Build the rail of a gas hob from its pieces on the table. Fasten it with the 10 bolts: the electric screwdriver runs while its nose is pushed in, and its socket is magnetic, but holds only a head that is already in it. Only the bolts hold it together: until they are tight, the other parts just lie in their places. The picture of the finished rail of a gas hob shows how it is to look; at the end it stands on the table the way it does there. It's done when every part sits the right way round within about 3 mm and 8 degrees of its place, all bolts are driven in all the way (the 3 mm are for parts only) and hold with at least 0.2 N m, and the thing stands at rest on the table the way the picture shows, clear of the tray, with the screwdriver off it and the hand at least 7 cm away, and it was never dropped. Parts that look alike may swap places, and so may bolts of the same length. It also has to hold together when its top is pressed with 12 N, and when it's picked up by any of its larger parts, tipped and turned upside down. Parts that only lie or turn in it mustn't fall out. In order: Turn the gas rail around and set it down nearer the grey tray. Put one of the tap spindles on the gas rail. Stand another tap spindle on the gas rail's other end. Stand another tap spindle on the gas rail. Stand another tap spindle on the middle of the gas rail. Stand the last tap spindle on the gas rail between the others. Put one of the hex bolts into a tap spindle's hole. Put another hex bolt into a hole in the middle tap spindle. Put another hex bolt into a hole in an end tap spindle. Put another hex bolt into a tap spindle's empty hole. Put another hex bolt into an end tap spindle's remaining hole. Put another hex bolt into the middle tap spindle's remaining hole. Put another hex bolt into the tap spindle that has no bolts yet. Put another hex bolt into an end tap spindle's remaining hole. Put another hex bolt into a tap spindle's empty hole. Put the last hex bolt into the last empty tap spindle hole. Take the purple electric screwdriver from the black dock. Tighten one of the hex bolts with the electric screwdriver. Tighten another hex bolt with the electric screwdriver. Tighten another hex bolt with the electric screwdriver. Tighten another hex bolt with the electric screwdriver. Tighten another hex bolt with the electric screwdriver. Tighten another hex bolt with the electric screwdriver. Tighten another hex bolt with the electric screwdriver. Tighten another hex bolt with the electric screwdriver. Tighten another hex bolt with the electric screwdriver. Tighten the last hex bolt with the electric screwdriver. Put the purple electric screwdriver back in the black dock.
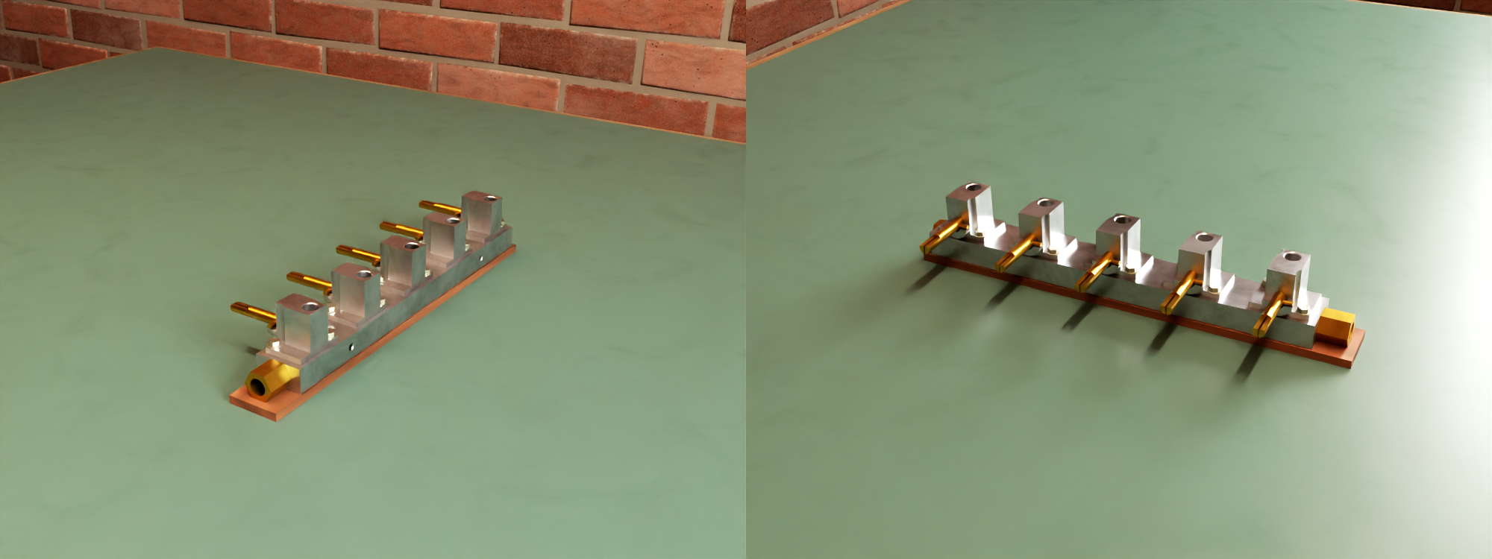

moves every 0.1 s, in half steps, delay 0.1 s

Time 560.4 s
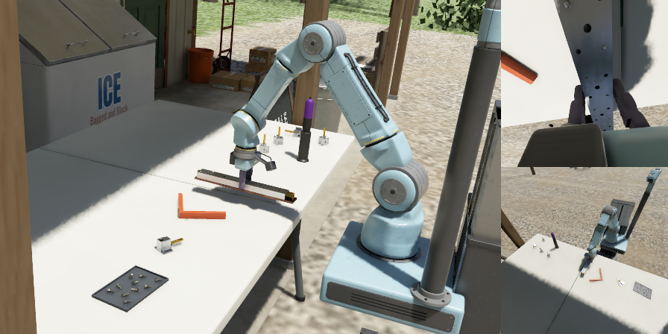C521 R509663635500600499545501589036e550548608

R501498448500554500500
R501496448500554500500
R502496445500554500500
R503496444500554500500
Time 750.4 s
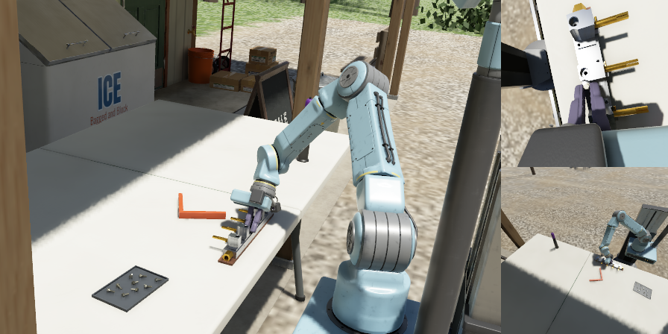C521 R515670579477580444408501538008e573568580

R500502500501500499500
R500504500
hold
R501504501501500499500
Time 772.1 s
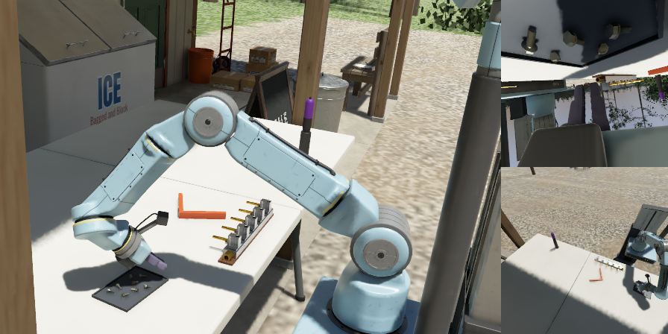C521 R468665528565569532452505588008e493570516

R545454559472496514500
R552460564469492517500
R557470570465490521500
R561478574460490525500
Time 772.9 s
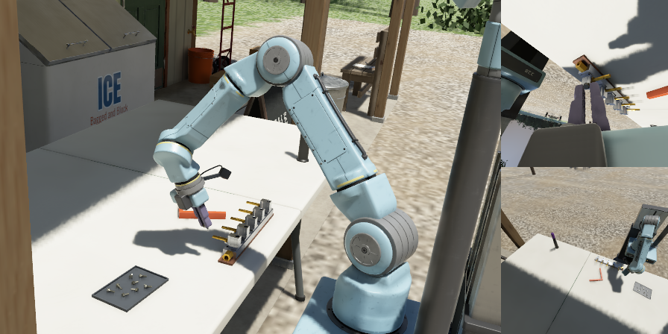C521 R490654556539592498436529571008e526550542

R558498574461486532500
R560500573463486533500
R560504573464486535500
R556510574467488535500
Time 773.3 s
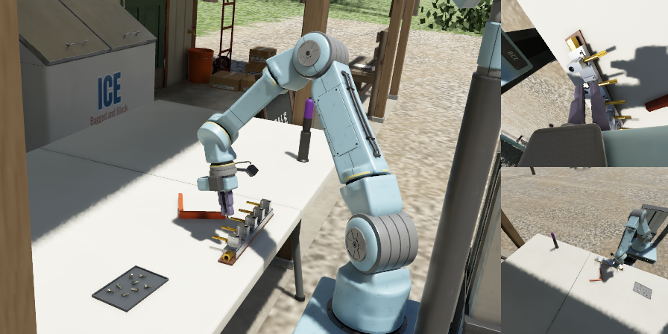C521 R502654571518595474422530555008e546550557

R556516574470488532500
R554520569474490528500
R548522562479492524500
R540526553482492522500
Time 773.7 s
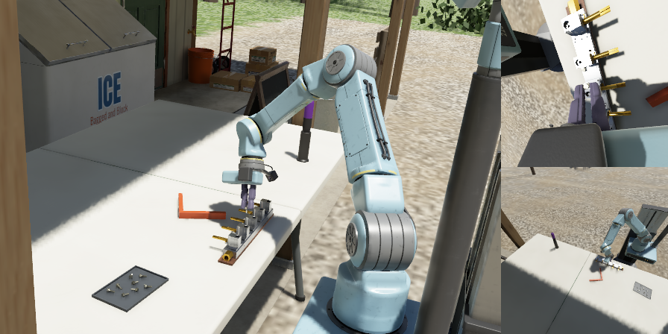C521 R514657587499589454412521542008e564559573

R528530534488494514500
R514532512494498505500
R501530499
R499524496
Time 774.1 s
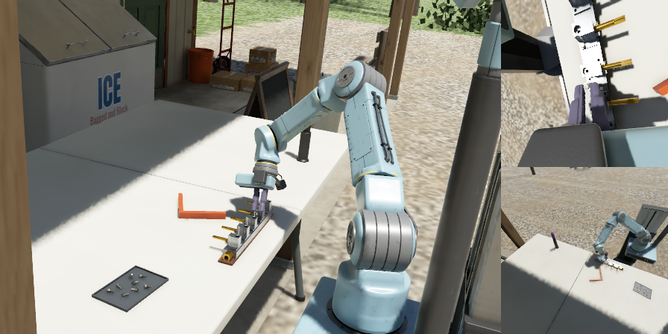C521 R521663595491583445408515537008e572568581

R500516494500500500500
R502512496
R500508497
hold
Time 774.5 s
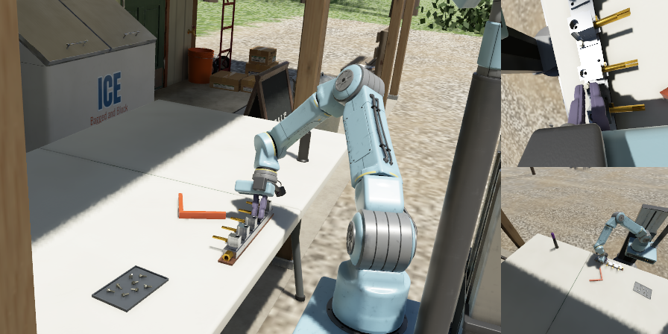C521 R521667594491583445408514537008e572570582

hold
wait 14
R500502500
R501504501
R503506500
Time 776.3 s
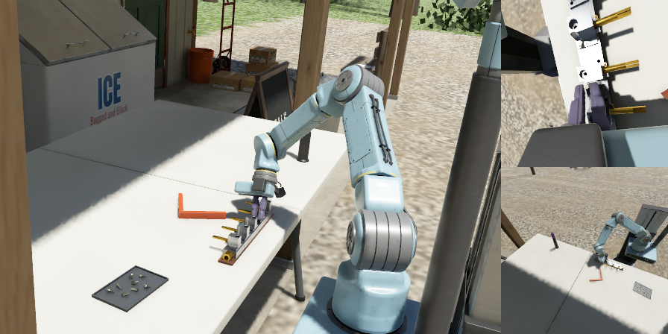C521 R520667594491583445408515537008e571571582

R501508499
R500508500
hold
hold
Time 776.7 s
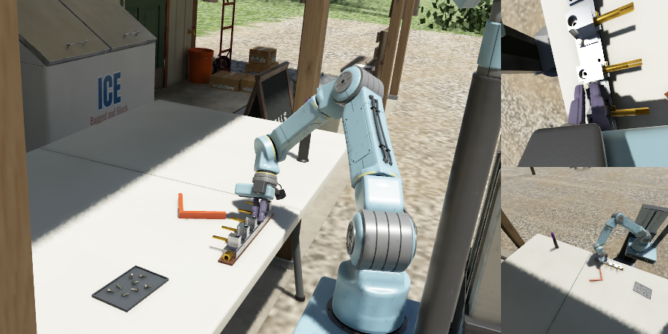C521 R521669594491583445408515537008e571572583

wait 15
R500502500504500502500
R499506499515500502500
R500508497520500501500
R500504497513500502500
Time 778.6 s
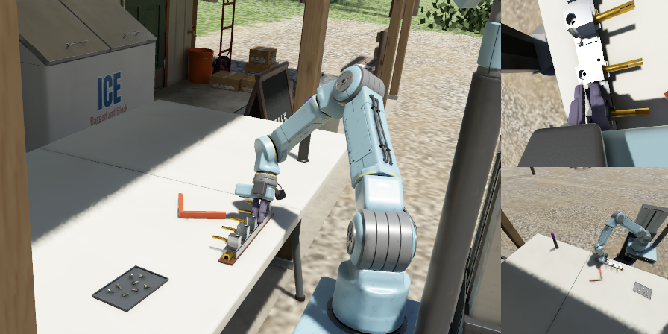C521 R521670593491586449408512537008e572570582

hold
hold
R500500500500500500514
R500500500
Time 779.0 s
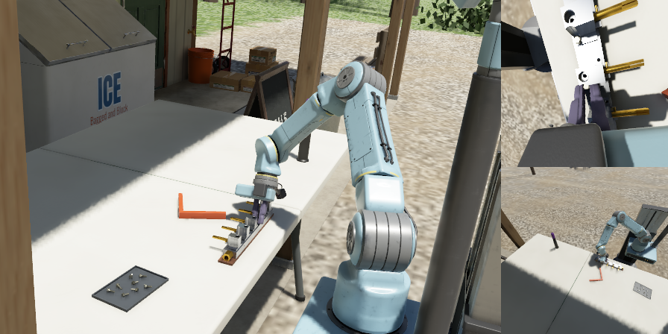C521 R521670593490588454408509538008e572568581

hold
R499502499499500499492
hold
R500500500500500500500
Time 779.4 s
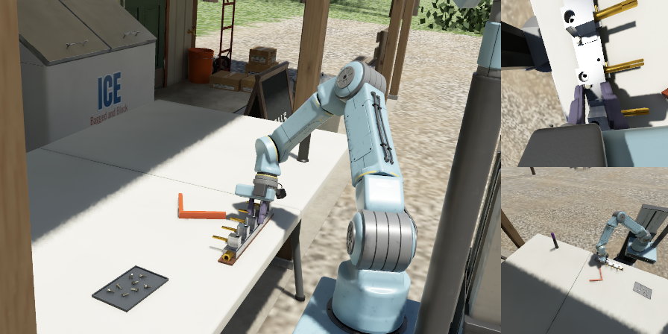C521 R521670593490588454408509538022e572568581

hold
hold
hold
R503500500
R504498499
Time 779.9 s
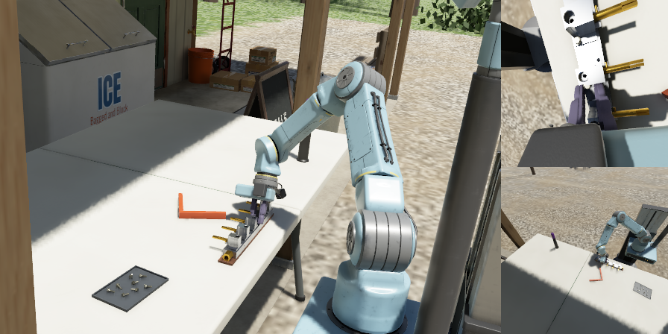C521 R521670593490588454408509538014e572568581

hold
hold
hold
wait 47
R500494503
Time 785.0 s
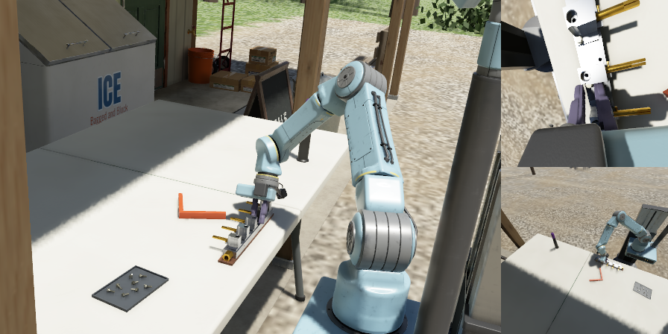C521 R521670593490588454408509538014e572568580

R502482509
R502470511
R499464511501500499500
R491468502503502495500
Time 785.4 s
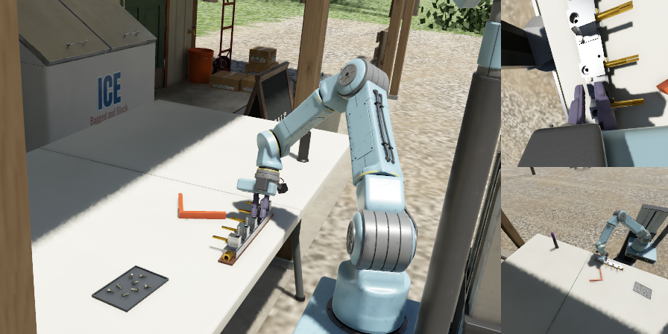C521 R522665595490588454408509538014e573566579

R480476483505504490500
R468482467508508485500
R458482457511510482500
R452482449512510478500
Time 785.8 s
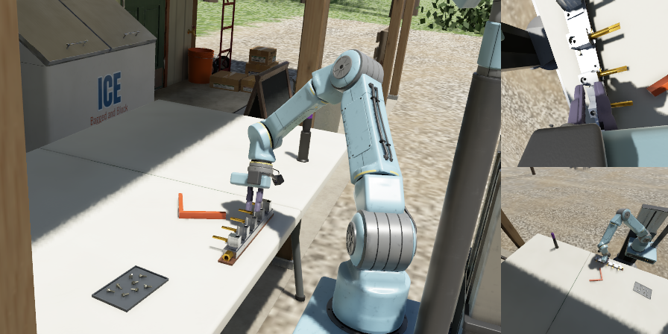C521 R516660591496591459411515542014e568560574

R444484440517512474500
R436488434521514470500
R431490430526518466500
R430494428529520463500e400488437
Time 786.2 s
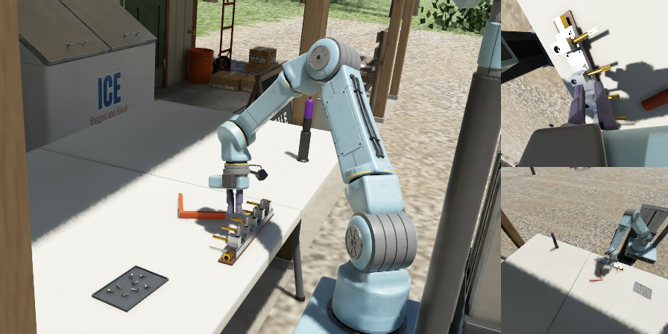C521 R504657577512595471420526554014e551553564

R429496427529520463500
R431498430532520463500
R430498428536520465500
R429500427537520467500
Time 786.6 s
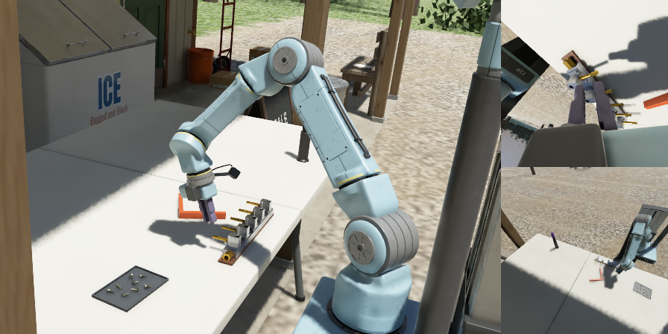C521 R489656562535593490438531572014e530552549

R427502425537520467500
R427504425539518468500
R430512425538516471500
R436522429535514476500
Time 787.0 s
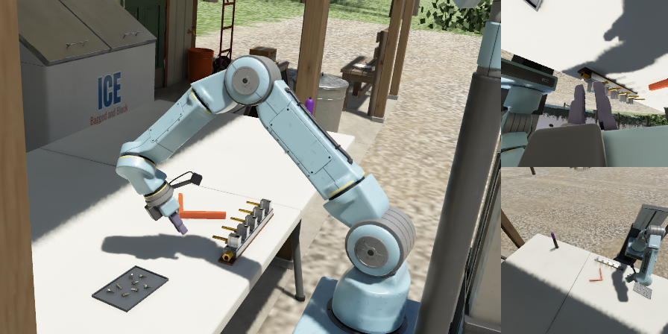C521 R473657545556582509456521587014e508559533

R438532434531512478500
R444538443526508482500
R452540452522506486500
R462536461518506490500
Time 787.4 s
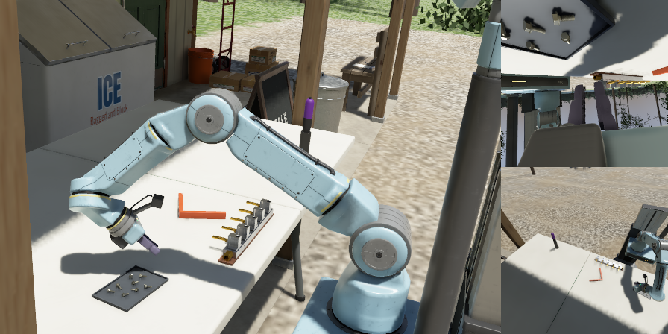C521 R460664532569570521465506594014e490575517

R476532473510504493500
R487526485507502496500
R492520494
R495518497
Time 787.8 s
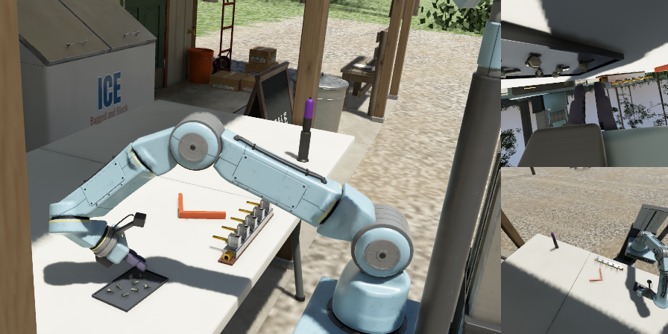C521 R456670527572564524468500595014e483586510

R499514499
R500508497
hold
R500502500
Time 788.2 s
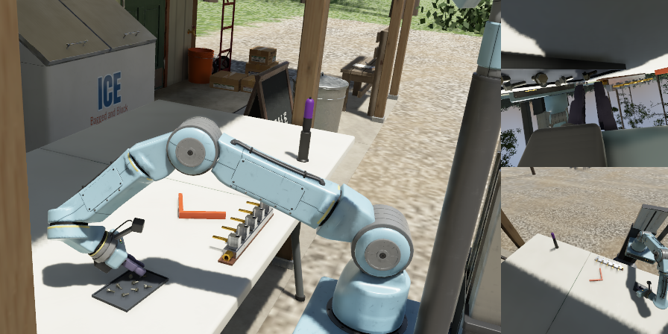C521 R455673526572565524468500595014e482589510

hold
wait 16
R500508500500502500500
R500514500500504500500
R500514500
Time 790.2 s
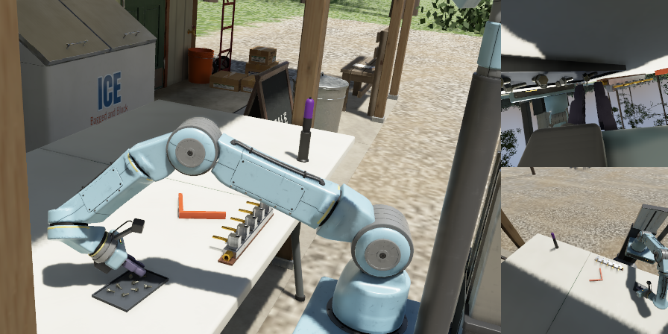C521 R455674526573565524469500595014e482590510

R500510503500502500500
hold
hold
R500500500500500500487
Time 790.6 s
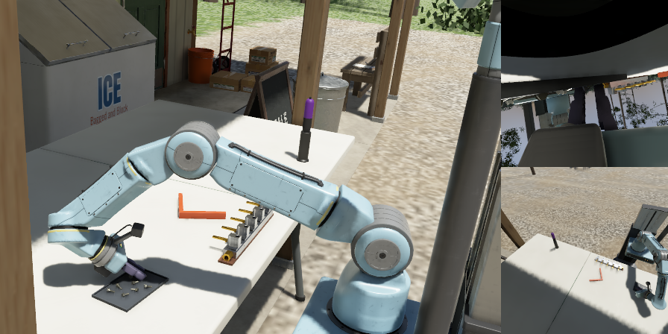C521 R455676526573565523470500595013e481591511

hold
hold
hold
hold
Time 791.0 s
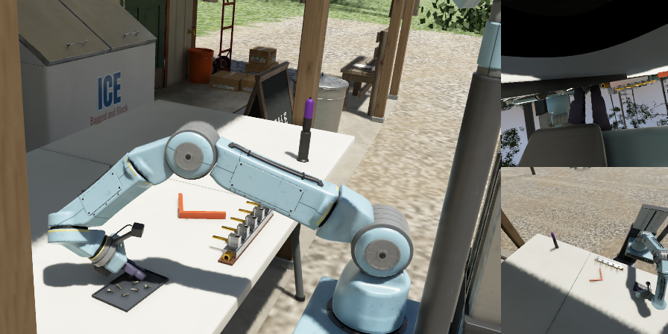C521 R455676527573565523470500595009e481592511

hold
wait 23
R500498500
R501484501e507488507
R505466503499500501500
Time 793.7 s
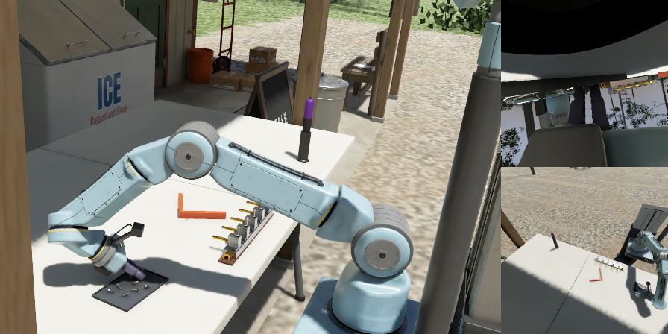C521 R455675526573564523470500595008e481591511

R515452511491498505500
R526448517485496508500
R538446525479494513500
R545448529475492517500
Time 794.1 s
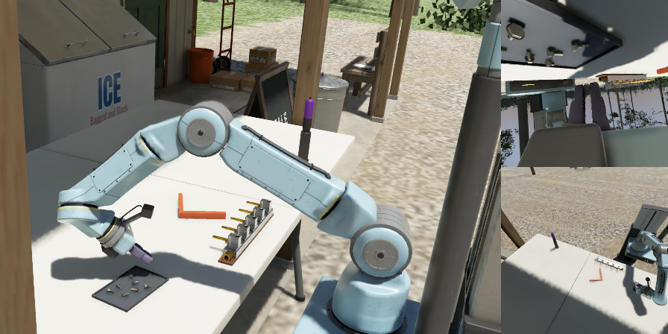C521 R459665529570569519468506595008e486581515

R552454537469488522500
R553464541465486526500
R556476544462484529500
R556486541461484532500
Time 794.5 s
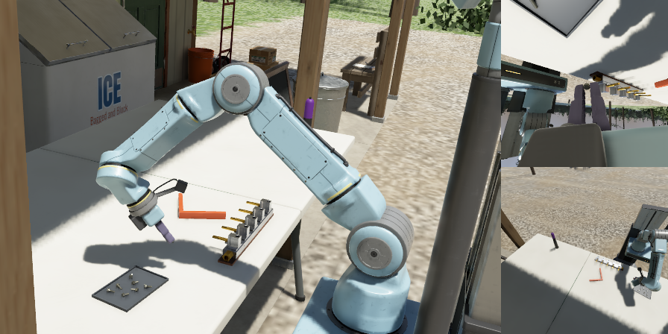C521 R470656538555584506457522587008e502562526

R553494541463482533500
R554496543464480535500
R554500543465480536500
R556500541467482538500
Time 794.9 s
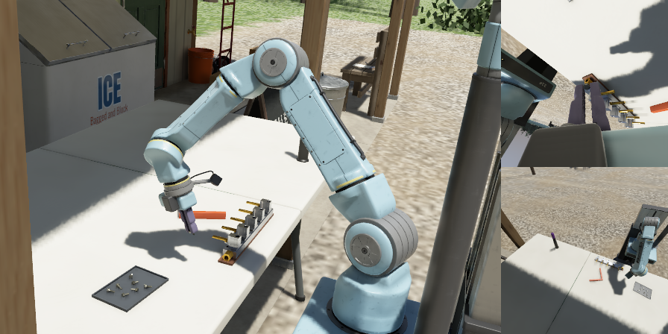C521 R484655548529594486436531570008e526550543

R555500540470482538500
R553500538472480538500
R555504540472480541500e589496551
R559508541472482541500e582504547
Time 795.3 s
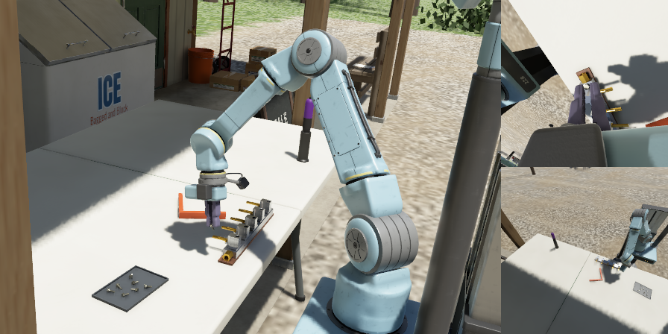C521 R494655555508595470420524555008e542548552

R560514543475482538500
R561522544480484537500
R552528537483486532500
R540530526487490525500
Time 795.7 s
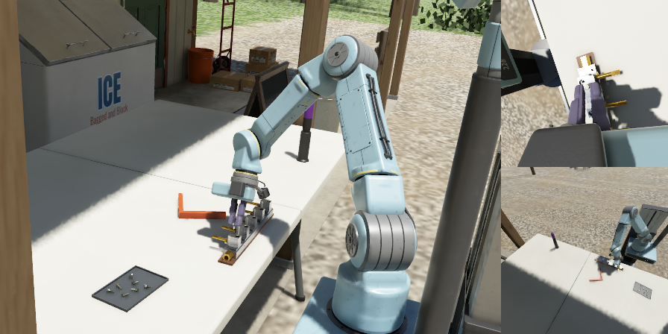C521 R507658564486588454409508542008e561551565

R521532511494494514500e542538540
R507530499
R497526494
R499518496
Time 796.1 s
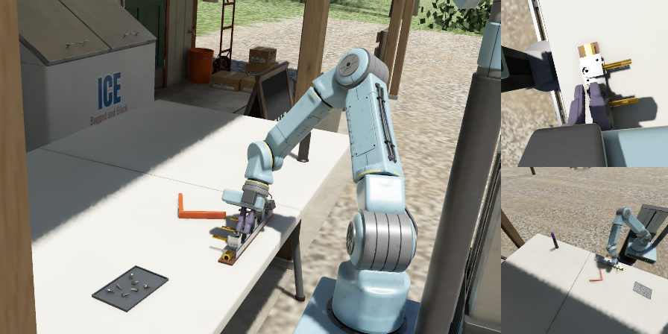C521 R510665566481584449407501538008e570559574

R500514497
R499510496
hold
R500502500
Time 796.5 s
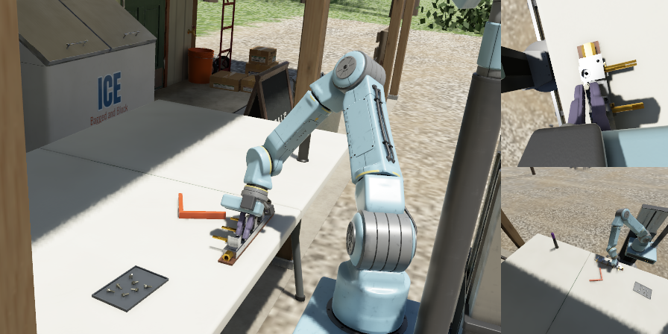C521 R510668565481584449407502538008e569561575

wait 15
R499502499
R499504499
R499508499
R500508500
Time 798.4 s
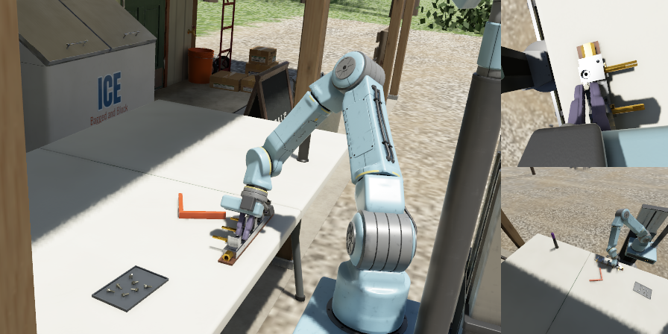C521 R510668565481584449407502538008e569562576

R500506500
hold
hold
hold
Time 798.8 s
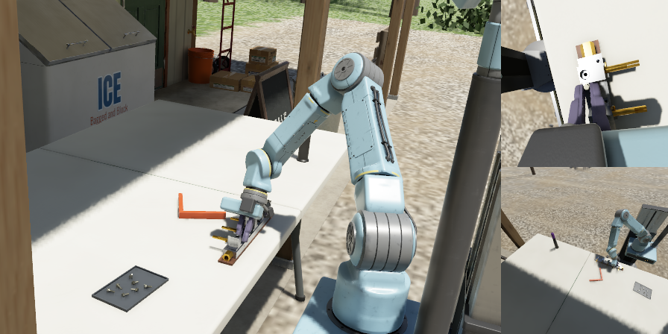C521 R510669565481584450407502538008e569563576

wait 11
R500502500503500500500
R500504497511500498500
R500506497517500498500
R500504500513500499500
hold
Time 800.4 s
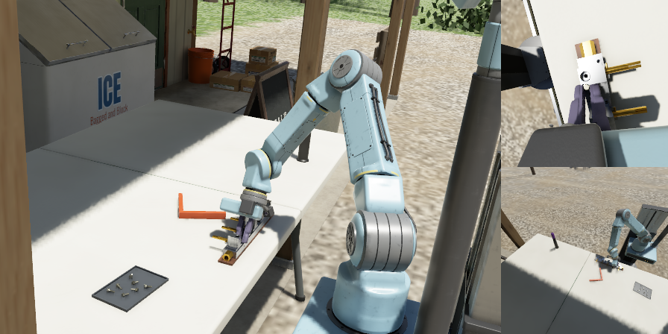C521 R510670565481588456408500538008e566560574

R500500500
R500500500500500500514
R500500500
R500500500500500500505
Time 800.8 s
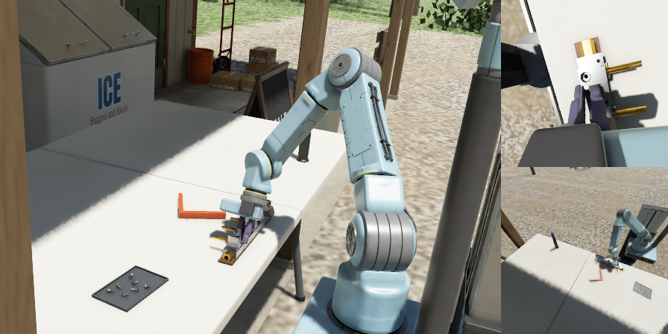C521 R510670565481588457408499538009e566559573

hold
hold
hold
hold
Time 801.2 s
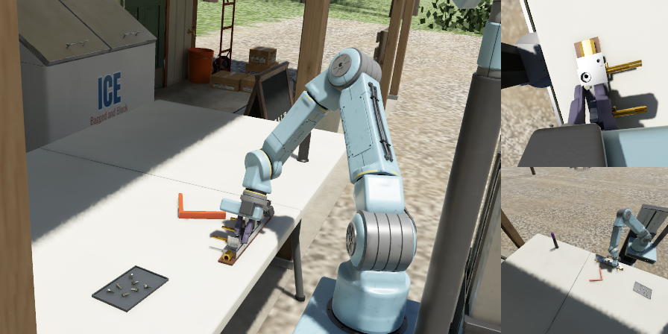C521 R510670565481588457408499538014e566559573

R501500499
R504498499
hold
R501500499
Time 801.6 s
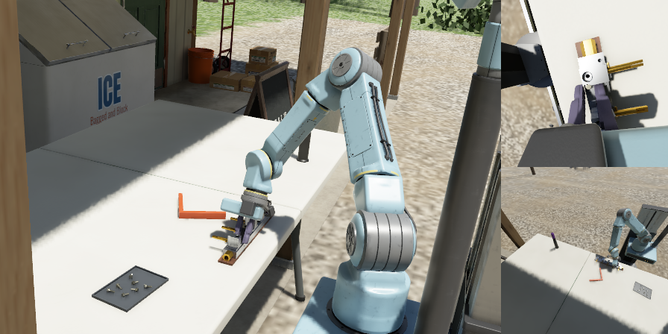C521 R511670565481589457408499538014e566559573

hold
hold
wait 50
R501488504
R504474510
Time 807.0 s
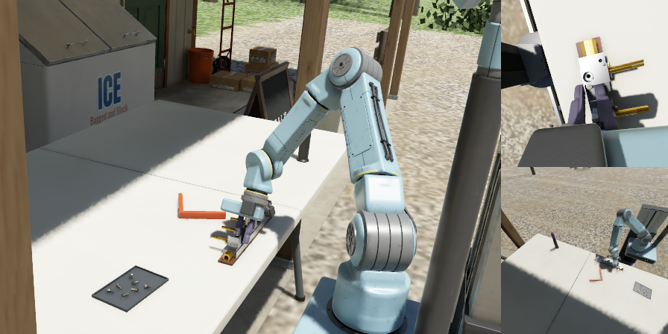C521 R511670565481588457408499538014e566559573

R505466512
R501464510500502497500
R488468495505504490500
R472476474508508482500
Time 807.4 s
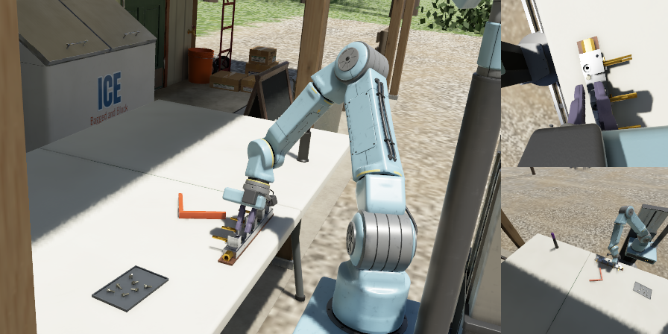C521 R511663567482589458408500539014e569555570

R458480460511510477500
R453480454513514472500
R449482449517516468500e414472435
R448486448522518464500e417482440
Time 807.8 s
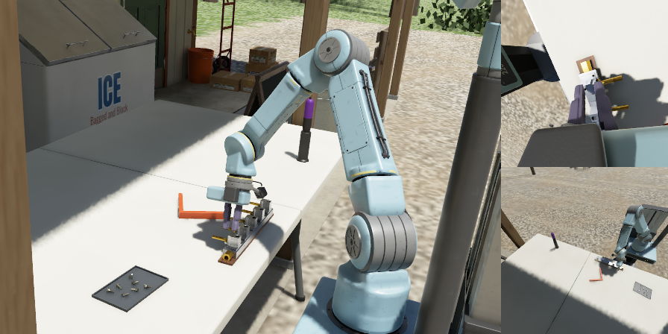C521 R502658558496594467413513548014e555548558

R449492449523520463500e422496452
R452498452526520463500e420506453
R452500452527520465500
R449498449530520465500
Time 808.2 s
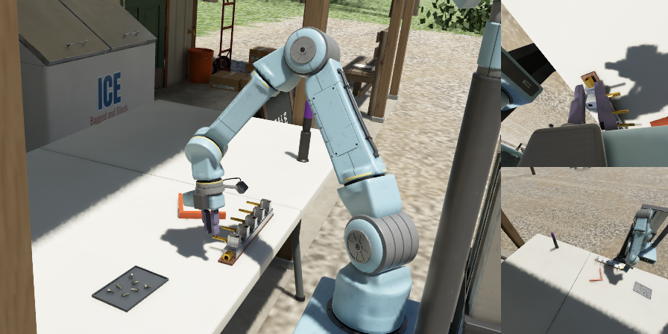C521 R491657547519597483426525563014e537546547

R446498449532522463500
R446500449535522464500
R445502448537520464500
R441506446539520465500
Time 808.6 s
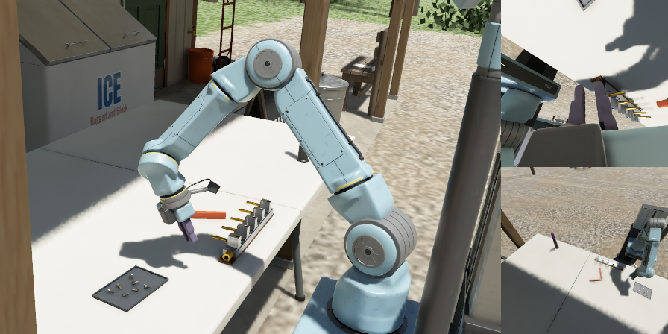C521 R480657536543590501445525580014e517551533

R439516444540520467500
R439530444538516471500
R443538446534512475500
R453540454528510480500
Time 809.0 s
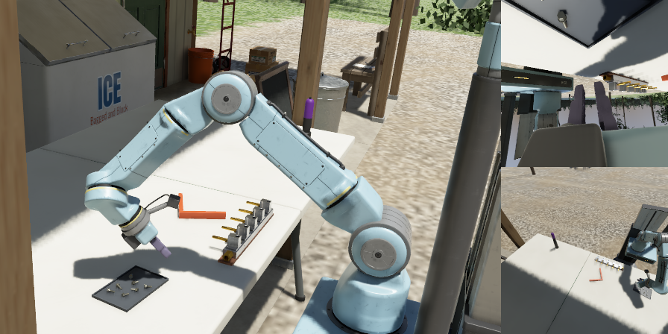C521 R467661524564575519461510591014e497565518

R465538464521508484500
R477534475513504491500
R487530485507502496500
R495522494
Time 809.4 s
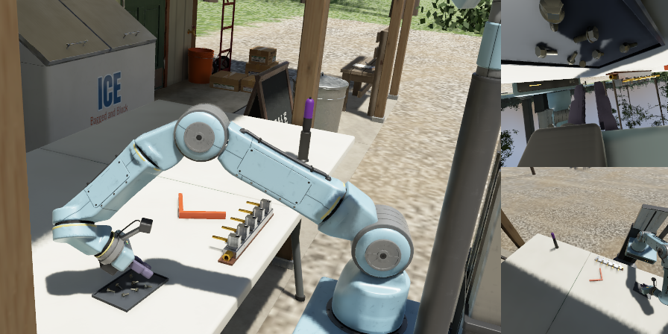C521 R460669517572565525466501594014e485581507

R499518499501500499500
R500514500
R500510500
R500504500
